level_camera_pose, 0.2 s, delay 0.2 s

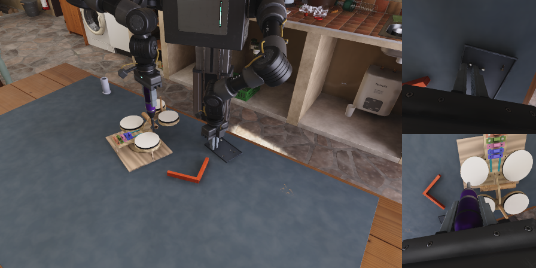R -186 554 898, 0 100 0, -66 0 75, 34. L 61 808 936, -1 100 0, 76 0 65, 9. Camera 823, 0 62 78, 100 0 0
R453639474500600500434500575034 L515702484499600500576500565009

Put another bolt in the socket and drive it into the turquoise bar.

R453638475500600499434500575025 L515702484499600500576500565008
